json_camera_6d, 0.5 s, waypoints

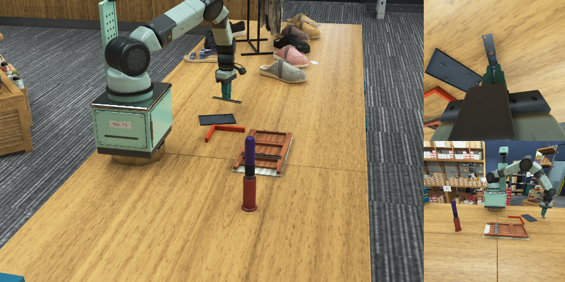R 63 -193 2386, 2 90 43, 51 -38 77, 7. Camera 901, -1 -90 -43
{"arm": {"position": [0.063, -0.193, 2.386], "rotation": [-0.859, -0.207, 0.468, 0.511, -0.379, 0.771], "gripper": 0.007}}

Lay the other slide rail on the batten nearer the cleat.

{"arm": {"position": [0.125, -0.128, 2.217], "rotation": [-0.917, -0.160, 0.366, 0.399, -0.399, 0.825], "gripper": 0.000}}
